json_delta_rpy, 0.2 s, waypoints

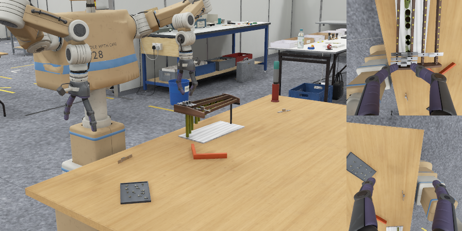R 303 -318 215, -10 0 -100, -100 -1 10, 126, tips 0 -74 146, 0 74 147. L 298 274 208, 0 0 -100, 100 -6 0, 26, tips 0 22 146, 0 -21 147. Base. Camera 1501 -1217 640, -63 73 -27, 76 65 -3

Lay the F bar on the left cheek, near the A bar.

{"right": {"position": {"x": 0.0, "y": 3.0, "z": 1.0}, "rotation": {"roll": -0.2, "pitch": 0.0, "yaw": 0.0}, "thumb": {"thumb_x": 0.0, "thumb_y": 0.1, "thumb_z": 0.0}, "index": {"index_x": 0.0, "index_y": 0.1, "index_z": -0.1}}, "left": {"position": {"x": 0.0, "y": 3.0, "z": -0.8}, "rotation": {"roll": -0.2, "pitch": 0.0, "yaw": 0.0}, "thumb": {"thumb_x": 0.0, "thumb_y": 0.1, "thumb_z": 0.0}, "index": {"index_x": 0.0, "index_y": -0.1, "index_z": -0.1}}, "base": {"forward": 0.0, "left": -8.1, "turn_left": 0.0}}
